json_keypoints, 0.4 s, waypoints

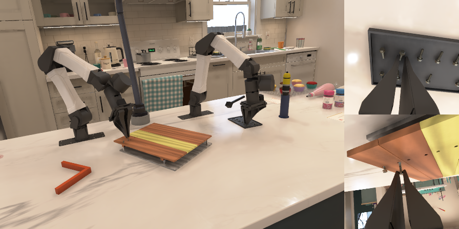R 288 -140 62, 68 14 -72, -20 98 1, 6. L 333 418 16, 2 13 -99, -99 17 0, 8. Camera 1169 -317 412, -88 38 -30, 41 91 -7
{"right": {"points": [206.6, -157.3, 148.5, 291.0, -152.8, 62.3, 285.7, -127.1, 62.4]}, "left": {"points": [331.2, 401.9, 134.8, 319.7, 420.0, 15.9, 347.1, 415.3, 15.8]}}

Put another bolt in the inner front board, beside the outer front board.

{"right": {"points": [207.3, -156.7, 147.8, 292.0, -150.8, 62.2, 287.1, -126.9, 62.4]}}
